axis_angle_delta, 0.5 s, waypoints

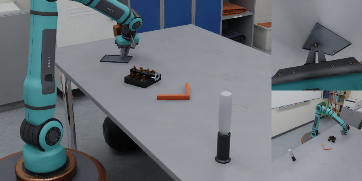R 696 -23 20, 21 37 -91, -86 51 1, 10. Base. Camera -1161 -1178 764, 79 47 -40, 49 -87 -3

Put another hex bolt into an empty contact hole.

position: 0.0 0.0 0.8; gripper: 2.6
base: 0.0 0.0 0.0
